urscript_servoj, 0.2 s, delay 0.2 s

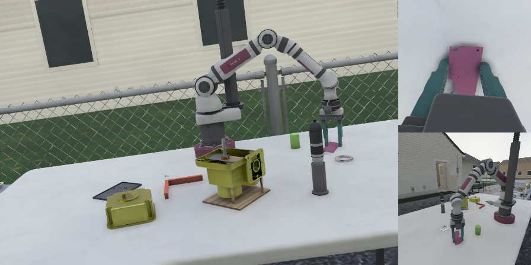R joints -76 54 83 -13 49 -85, 114 457 772, 0 -1 -100, 52 85 0, 40. Camera 1689 -28 1258, -97 -2 -23, 2 99 -14
servoj([-1.3302, 0.9460, 1.4524, -0.2270, 0.8610, -1.4891])
rq_move(126)

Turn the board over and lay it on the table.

servoj([-1.3262, 0.9484, 1.4353, -0.2313, 0.8776, -1.4029])
rq_move(133)
